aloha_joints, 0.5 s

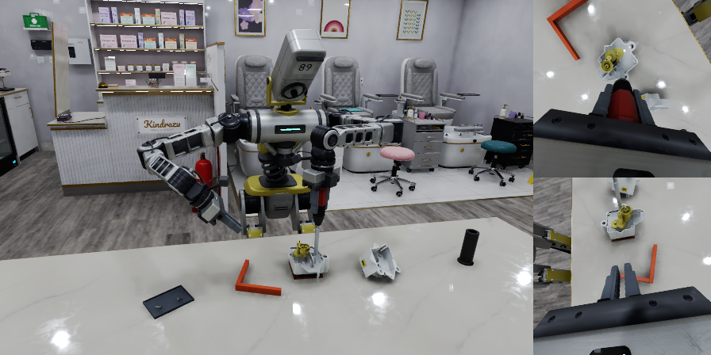R joints 58 67 -60 95 -61 73 -71, 439 -242 167, 1 70 -72, 100 -1 1, 10. L joints 97 11 -90 81 -83 93 100, 461 -2 222, -1 0 -100, -50 87 0, 33. Torso joints 386. Base. Camera 1327 -342 645, -92 19 -34, 20 98 1
[1.687, 0.199, -1.562, 1.412, -1.456, 1.621, 1.737, 0.30, 1.007, 1.166, -1.048, 1.655, -1.065, 1.277, -1.242, 0.09, 0.386, 0.000, 0.000, 0.000]

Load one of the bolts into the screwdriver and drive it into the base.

[1.686, 0.199, -1.562, 1.423, -1.460, 1.614, 1.749, 0.21, 1.007, 1.166, -1.048, 1.654, -1.065, 1.277, -1.243, 0.09, 0.386, 0.000, 0.000, 0.000]
